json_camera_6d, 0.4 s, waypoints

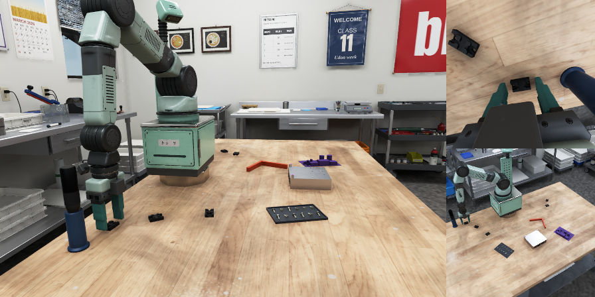R -301 190 785, 2 98 21, -32 21 -92, 56. Camera 372, -2 -98 -22
{"arm": {"position": [-0.301, 0.190, 0.785], "rotation": [0.947, 0.047, -0.319, -0.321, 0.208, -0.924], "gripper": 0.056}}

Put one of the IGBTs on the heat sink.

{"arm": {"position": [-0.301, 0.197, 0.787], "rotation": [0.947, 0.047, -0.318, -0.321, 0.207, -0.924], "gripper": 0.056}}
